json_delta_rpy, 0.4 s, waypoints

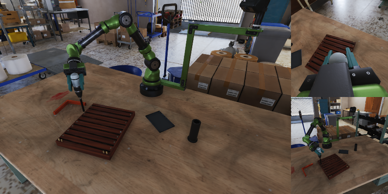R 476 -153 215, 57 58 -58, 71 -70 0, 41. Camera 871 459 586, -72 -42 -54, -51 86 1

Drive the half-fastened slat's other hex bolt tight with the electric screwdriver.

{"arm": {"position": {"x": -0.7, "y": 1.6, "z": -4.4}, "rotation": {"roll": 0.5, "pitch": 0.2, "yaw": 0.0}, "grip": 0.34}}
